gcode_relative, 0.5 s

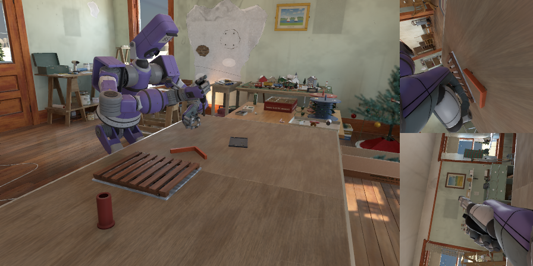R 585 29 1099, 39 77 50, 92 -38 -12, 0, tips 66 95 79, 21 34 77, 5 29 64, -11 28 61. L 501 27 851, 90 -21 -38, 31 92 24, 0, tips 17 -41 106, 19 -51 108, 7 -45 63, -10 -43 56. Base. Camera 1390 -1004 1237, -62 73 -29, 76 65 2

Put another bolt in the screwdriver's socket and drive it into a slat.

T1 G91 G1 X-2.5 Y25.7 Z-31.2 A0.4 B-0.1 C2.3 S0.0
